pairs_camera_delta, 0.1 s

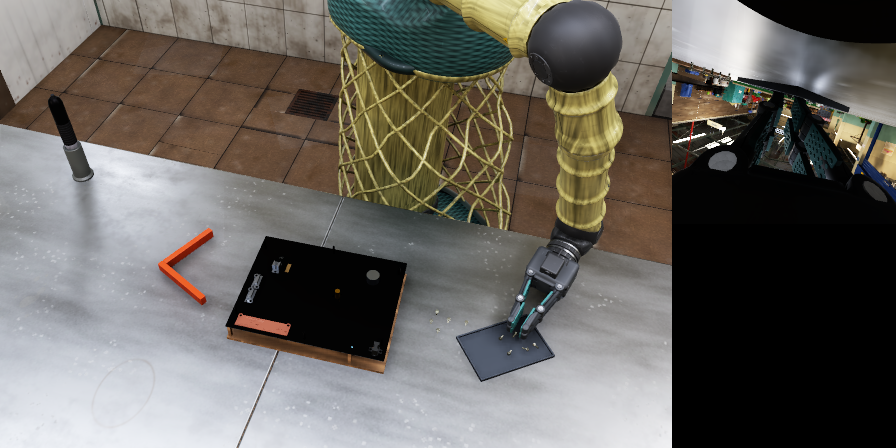R 334 178 1161, -58 75 -32, 80 44 -41, 13. Base. Camera 1762, 0 -69 -73

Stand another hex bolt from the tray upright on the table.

position x=+0 y=+2 z=+1 | base forward=+0 left=+0 turn_left=+0.0
